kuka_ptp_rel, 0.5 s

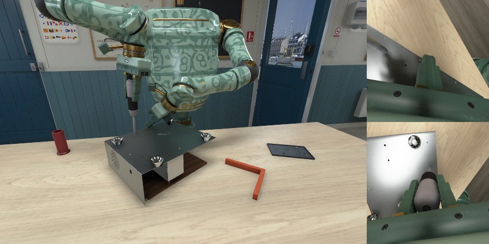R joints 109 42 -111 116 -120 103 -93, 413 -211 250, -2 -17 -98, -73 -67 13, 31. L joints 62 3 -85 77 115 -68 136, 336 -167 121, -39 -60 -70, -84 55 -1, 0. Torso joints 360. Base. Camera 981 -120 364, -93 13 -35, 14 99 -1

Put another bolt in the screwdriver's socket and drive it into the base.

R: PTP_REL {A1 -0.28, A2 -0.68, A3 -0.01, A4 -1.36, A5 0.59, A6 0.16, A7 -0.70}
R: GRIP(22.7)
L: PTP_REL {A1 0.00, A2 -0.02, A3 0.03, A4 -0.10, A5 0.07, A6 -0.04, A7 -0.07}
